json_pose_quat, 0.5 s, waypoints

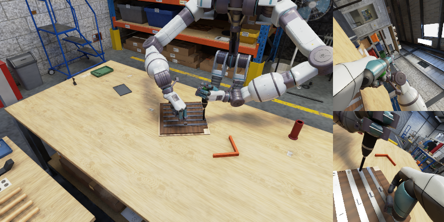R 715 -95 60, 0 1 -100, 45 89 1, 1, tips 24 43 133, 27 73 135, 9 54 93. L 590 -48 224, -7 -98 20, -100 6 -8, 0, tips 85 -117 98, 31 -60 103, 7 -52 92. Base. Camera 1591 313 844, -70 -39 -60, -47 88 -3
{"right": {"position": [0.715, -0.095, 0.060], "rotation": [0.000, -0.232, -0.973, -0.003], "gripper": 0.001, "thumb": [0.024, 0.043, 0.133], "index": [0.027, 0.073, 0.135], "middle": [0.009, 0.054, 0.093]}, "left": {"position": [0.590, -0.048, 0.224], "rotation": [0.545, 0.410, -0.481, 0.551], "gripper": 0.000, "thumb": [0.085, -0.117, 0.098], "index": [0.031, -0.060, 0.103], "middle": [0.007, -0.052, 0.092]}, "base": [0.000, 0.000, 0.000]}

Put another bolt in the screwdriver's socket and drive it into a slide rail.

{"right": {"gripper": 0.000, "thumb": [0.024, 0.043, 0.134], "index": [0.027, 0.073, 0.136], "middle": [0.009, 0.055, 0.092]}, "left": {"position": [0.591, -0.045, 0.228], "rotation": [0.549, 0.408, -0.477, 0.552], "thumb": [0.083, -0.118, 0.099], "index": [0.031, -0.060, 0.099], "middle": [0.007, -0.053, 0.087]}}
